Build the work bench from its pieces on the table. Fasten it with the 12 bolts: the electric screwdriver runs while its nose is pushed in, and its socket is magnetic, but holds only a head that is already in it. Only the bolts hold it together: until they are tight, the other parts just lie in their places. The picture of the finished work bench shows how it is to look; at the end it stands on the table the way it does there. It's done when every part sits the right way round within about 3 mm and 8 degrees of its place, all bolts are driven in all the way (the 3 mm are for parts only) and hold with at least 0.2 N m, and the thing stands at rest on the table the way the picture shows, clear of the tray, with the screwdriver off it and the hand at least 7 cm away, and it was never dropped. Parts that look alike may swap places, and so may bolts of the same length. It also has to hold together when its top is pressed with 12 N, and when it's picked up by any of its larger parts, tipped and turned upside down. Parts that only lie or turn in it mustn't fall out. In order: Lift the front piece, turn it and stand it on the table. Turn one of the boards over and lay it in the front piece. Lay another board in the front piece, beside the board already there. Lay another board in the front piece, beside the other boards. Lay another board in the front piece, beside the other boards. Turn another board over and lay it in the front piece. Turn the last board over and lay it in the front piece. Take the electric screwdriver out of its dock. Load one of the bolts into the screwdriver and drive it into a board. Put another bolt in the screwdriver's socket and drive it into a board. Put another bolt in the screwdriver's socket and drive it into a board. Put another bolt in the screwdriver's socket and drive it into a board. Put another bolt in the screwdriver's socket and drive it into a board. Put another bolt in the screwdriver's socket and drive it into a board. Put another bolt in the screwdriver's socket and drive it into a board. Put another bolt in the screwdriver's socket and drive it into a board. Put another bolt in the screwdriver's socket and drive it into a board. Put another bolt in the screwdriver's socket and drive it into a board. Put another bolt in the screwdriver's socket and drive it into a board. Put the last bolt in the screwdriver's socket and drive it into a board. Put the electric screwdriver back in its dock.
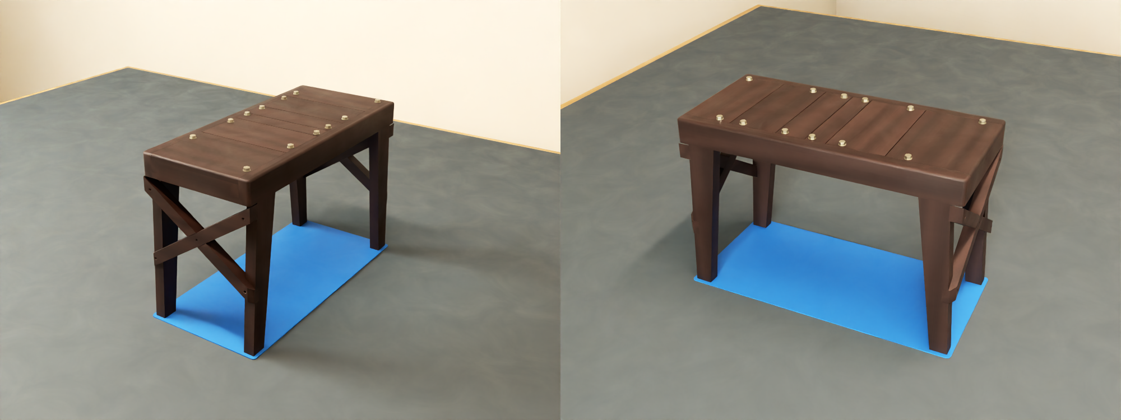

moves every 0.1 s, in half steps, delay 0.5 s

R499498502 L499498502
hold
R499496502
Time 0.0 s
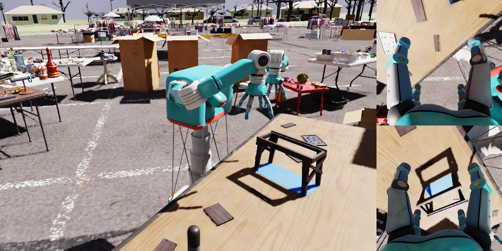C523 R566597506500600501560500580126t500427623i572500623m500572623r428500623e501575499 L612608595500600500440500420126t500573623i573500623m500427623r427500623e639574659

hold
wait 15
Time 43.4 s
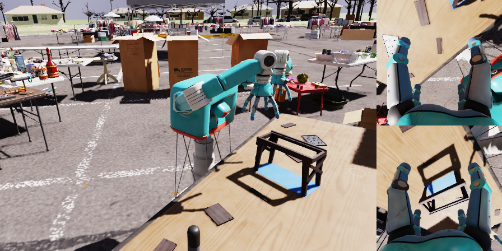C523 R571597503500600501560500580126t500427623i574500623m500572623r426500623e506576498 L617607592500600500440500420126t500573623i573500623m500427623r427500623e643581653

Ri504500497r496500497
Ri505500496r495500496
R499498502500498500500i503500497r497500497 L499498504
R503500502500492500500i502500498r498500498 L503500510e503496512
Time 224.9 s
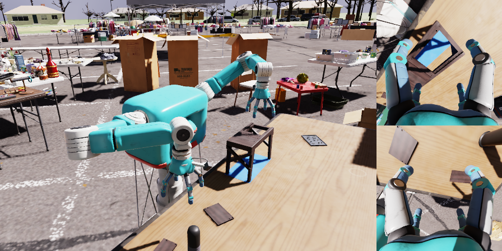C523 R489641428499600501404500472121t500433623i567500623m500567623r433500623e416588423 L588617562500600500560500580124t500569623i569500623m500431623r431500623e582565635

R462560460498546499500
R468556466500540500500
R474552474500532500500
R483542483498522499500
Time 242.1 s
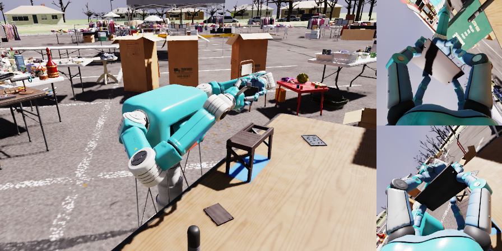C523 R551574495558500581499600501080t500454623i550500623m500547623r450500623e465610422 L555574501442499419499600500065t500545623i551500623m500467622r450500623e596588615

Li492500500
Li491500500r507500500
Li490500500r508500500
hold
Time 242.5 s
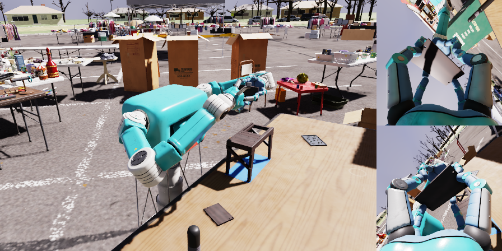C523 R551574495559500581499600501080t500454623i550500623m500547623r450500623e465610422 L555574501441499419499600500077t500546623i551500623m500455623r450500623e596588615

Li489500499r509500499
Li488500499
Li487500499r510500499
Lr511500499
Li486500499
Li485500499r512500499
Rt500491500i466500494m500509500r534500494 Lr513500499
Rt500483500i474500499m500517500r525500499 Li484500499
Rt500484500i479500502m500519500r520500502 Li483500499r514500499
Rt500489500i482500503m500513500r516500503 Lr515500499
Rt500493500i486500503r512500503 Li482500499r516500499
Ri489500502r509500502 Li481500499
Ri493500501r505500501 Li480500499r517500499
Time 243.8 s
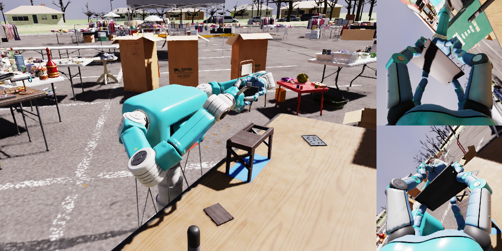C523 R551574495558500581499600500095t500446623i551500624m500554623r451500624e465610422 L555574501441499419499600500079t500546623i550500623m500454623r450500623e596588614

Ri497500500r501500500 Lr518500499
Rt500501500i500500499r497500500 Li479500498
Ri504500499r493500499 Li478500498r519500499
Ri507500499r490500499 Lr520500499
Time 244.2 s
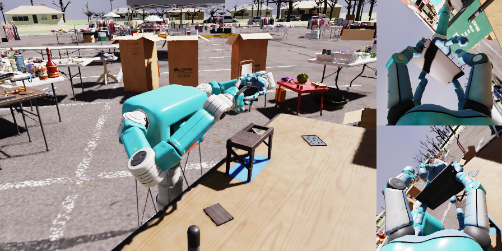C523 R551574495558500581499600500120t500433623i550500627m500567623r452500627e464610422 L555574501441499419499600500079t500546623i550500623m500454623r450500623e596588615

Ri510500499r487500498 Li477500498
Ri512500498r486500497 Lr521500498
Ri512500497r490500497 Li478500497r523500498
Ri512500497 Li478500497r525500498
Ri509500497 Lr525500497
Ri504500499 Li477500496r526500497
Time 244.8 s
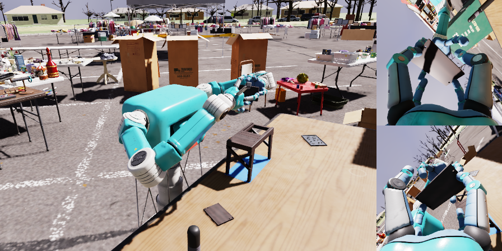C523 R551574495558500581499600501120t500434623i554500626m500567623r444500627e465610422 L556574501442499419499600500079t500546623i549500623m500454623r449500623e596588615

Ri500500499 Lr527500496
Ri499500500 Lr528500496
Li476500495
Lr529500495
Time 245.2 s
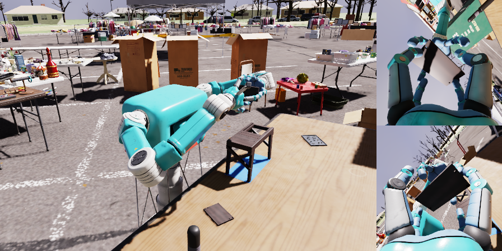C523 R551574495559500581499600501120t500434623i566500624m500567623r434500624e465610422 L555574500442499419499600500079t500546623i549500624m500454623r449500624e596588614

Li475500495r530500494
hold
Li474500495r530500494
R496496499 L499496504i473500495r530500494
R494496495 L502496507i472500494r531500493
R488498489 L506496512502500501500i471500494
R483498480499500502500 L511498518503500500500r532500493
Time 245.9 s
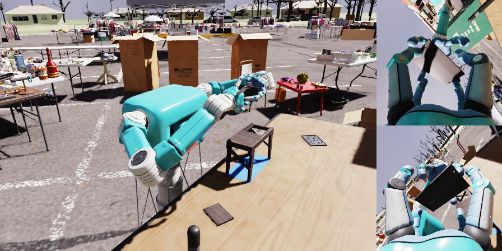C523 R551574495558500581499600501120t500434623i567500623m500567623r434500624e465610422 L555574500441499419499600500079t500546623i550500623m500454623r450500623e596588614

R476498472494500505500 L512500521505500496500i470500494
R469502468486500509500 L511500523506500495500i469500493r532500492
R468508466477500515500 L510500520507500493500i468500493r533500492
R469512468468498524500 L507504515510500493500
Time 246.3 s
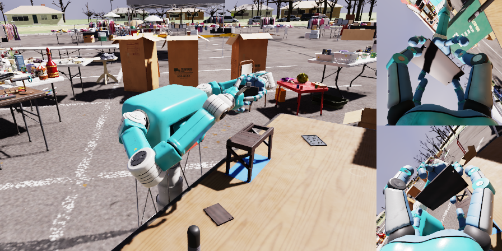C523 R550574494558500581499600500120t500434623i567500623m500567623r434500624e463610421 L556574501441499419499600500079t500546623i550500623m500454623r450500623e596588616

R470516470460498531500 L505504511513500489500i467500492r534500491
R468520469453500535500 L503504510513500489500i466500492
R466524468449500537500 L502504511513500489500r535500491
R465526467447500538500 L502504511513500489500i465500491
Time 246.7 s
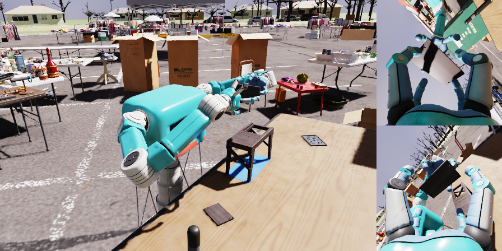C523 R545575488558509581494600493120t500434623i567500623m500567623r434500624e457607419 L559575506442504419501600504079t500546623i551500623m500454623r450500623e594585620

R463530466447500538500 L503504510513500489500
R461532465449502537500e505444516 L501504508514500491500i464500491
R460534463451500536500 L501504508515500489500r536500491
R457536461455500534500 L503504510514500488500i463500491
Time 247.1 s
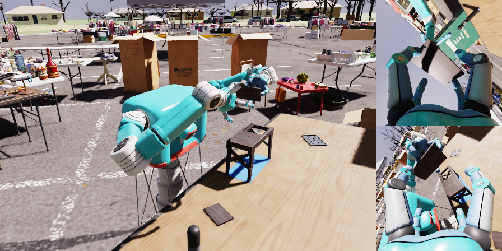C523 R538581480551546572472589463120t500434623i567500623m500567623r434500624e454592420 L560577508442515420508599513079t500546623i551500623m500454623r450500623e592579622

R455540460458500531500 L503504510513500489500
R451544459462500529500 L503506510514500491500r537500490
R450544456467500525500 L502504511513500489500i462500490
R450546454470500520500 L501504508513500489500
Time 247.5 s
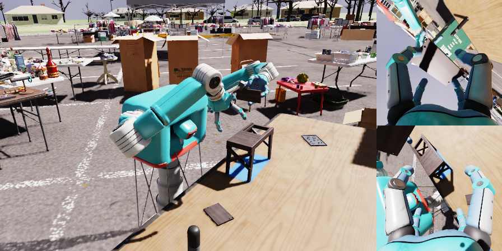C523 R530589472533582547452558434120t500434623i567500623m500567623r434500624e455581423 L561579510444528422515596523079t500546623i551500623m500454623r450500623e590575623

R448548452475500517500 L501506508513500489500i461500490r538500490
R446550451483500513500 L503506510514500491500
R451546455489500509500e450512491 L502506511514500491500i460500490
R461536462493500507500 L502506511513500489500
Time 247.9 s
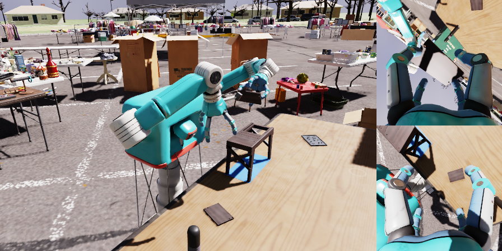C523 R520599462513597520443523422120t500434623i567500623m500567623r434500624e453578423 L562581512446540426523592533079t500546623i551500623m500454623r450500623e588571623

R470526473495500504500 L502506511513500489500r539500489
R480516483 L505508511515500489500i459500489
R490506490 L503506510514500488500
R495500496 L502508511513500489500r540500489
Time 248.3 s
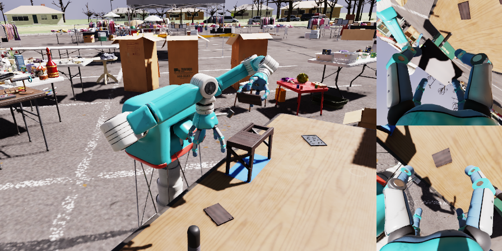C523 R509611451502600504441504419120t500434623i567500623m500567623r434500624e444581421 L563584514450551430529586542079t500546623i551500623m500454623r450500623e587567622

L503508512513500489500
L503508512514500491500
L503508512514500491500
L503508512513500489500
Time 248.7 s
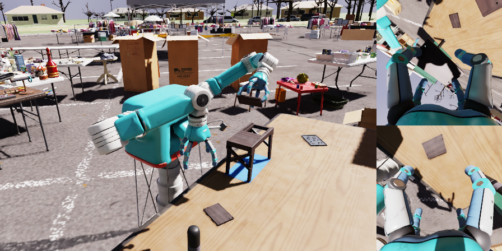C523 R504616445500600500441500419120t500434623i567500623m500567623r434500624e438582420 L564586516454562436536578551079t500546623i550500623m500454623r450500623e585563621

L503508512514500488500
L503510512515500489500
L503510512514500491500
L503510512513500489500
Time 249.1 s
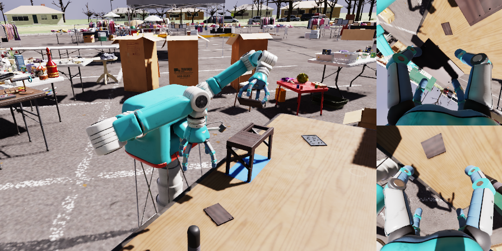C523 R503617444500600501441500419120t500434623i567500623m500567623r434500624e438583420 L565589519459571443541570558079t500546623i551500623m500454623r450500623e584561620

L504510515513502489500
L504510515513502489500
L505512514513500489500
L505514514514500491500
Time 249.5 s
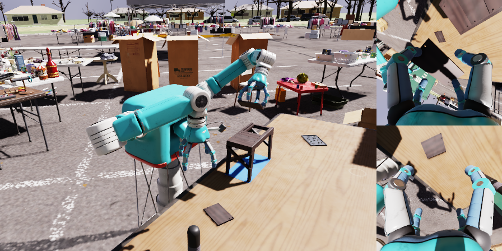C523 R503617444500600501441500419120t500434623i567500623m500567623r434500624e438583420 L566592521465580452546560565079t500546623i551500623m500454623r450500623e583559619

L505514516514500491500
L505512516513500489500
L504512518513500489500e489486495
L504516518515500489500
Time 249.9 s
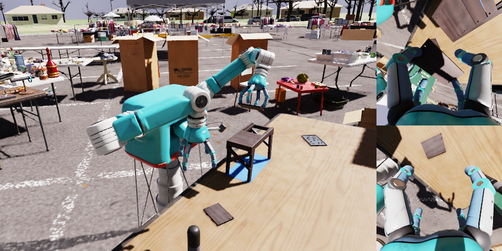C523 R503617444500600501441500419120t500434623i567500623m500567623r434500624e438583420 L567595524471587460551550570079t500546623i551500623m500454623r450500623e582557618

L504516518513500489500
L507516517513500489500
L509518521513500489500
L507520520513500489500
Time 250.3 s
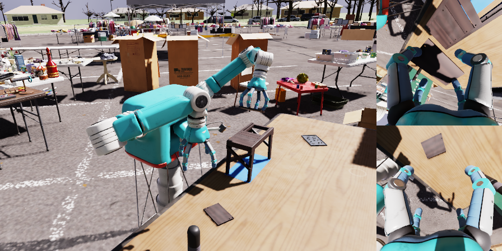C523 R503617445500600501441500419120t500434623i567500623m500567623r434500624e438583420 L569599528478592469554538575079t500546623i551500623m500454623r450500623e581555617

L510522524514500491500
L512526528514500491500
L512530531513502489500
L514536535513502489500
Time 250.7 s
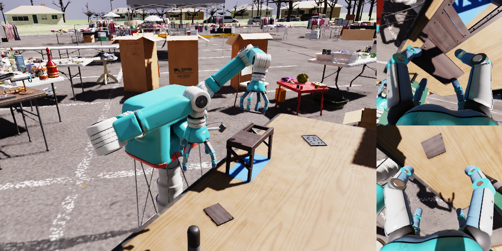C523 R503617445500600501441500419120t500434623i567500623m500567623r434500624e438583420 L571604532485597479557526578079t500546623i551500623m500454623r450500623e580554616

L516542539511500491500
L518546543510500493500
L518550543509500494500
L516548539506500495500
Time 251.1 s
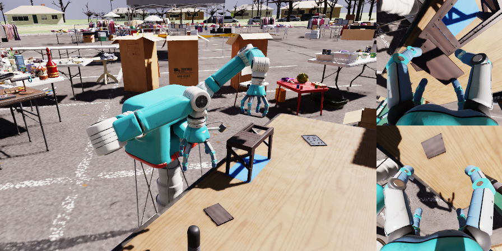C523 R503617444500600501441500419120t500434623i567500623m500567623r434500624e438583420 L573610537492599489558514580079t500546623i551500623m500454623r450500623e580554616

L513542529
L509534519501500498500
L503524512
L501512506
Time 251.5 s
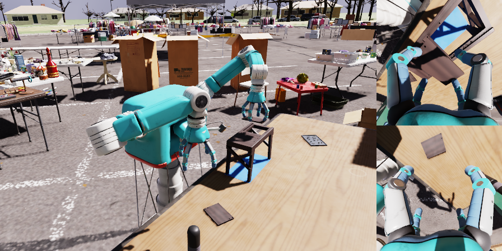C523 R503617444500600501441500419120t500434623i567500623m500567623r434500624e438583420 L577620546498600497560503580079t500546623i551500623m500454623r450500623e581557620

L499504502
hold
hold
hold
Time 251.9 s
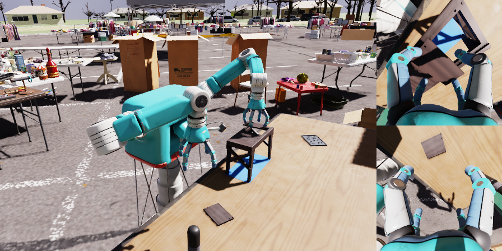C523 R503617445500600501441500419120t500434623i567500623m500567623r434500624e438583420 L580629552500600500560500580079t500546623i551500623m500454623r450500623e583561623

hold
hold
hold
hold
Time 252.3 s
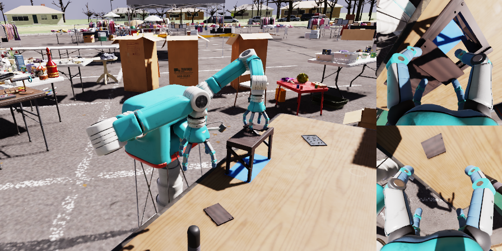C523 R503617444500600501441500419120t500434623i567500623m500567623r434500624e438583420 L580631552500600500560500580079t500546623i551500623m500454623r450500623e583561623

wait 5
L499500502500500497500
L500506503498502496500
L500512503499502494500
L500514503498500493500
L499512502
L500506503
L499502502
L496498502
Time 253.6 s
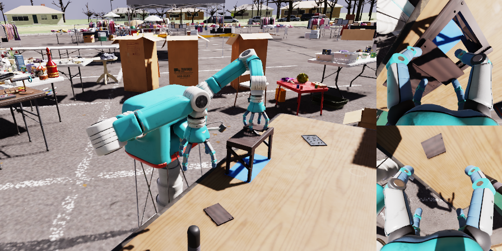C523 R503617444500600501441500419120t500434623i567500623m500567623r434500624e438583420 L580632552502600499560500580079t500546623i551500623m500454623r450500623e583561623

L496498502502500501500
L498498503503500502500
L499500502502500504500
L498500499504500505500
